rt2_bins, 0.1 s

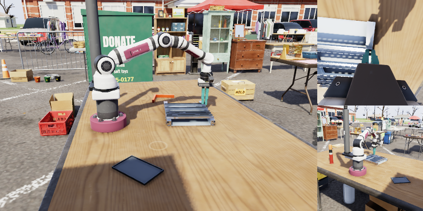R 529 126 41, -1 0 -100, 99 -15 -1, 6. Camera 49 -1078 455, 17 93 -32, 98 -18 0

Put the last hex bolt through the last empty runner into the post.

0 128 128 128 128 128 128 188
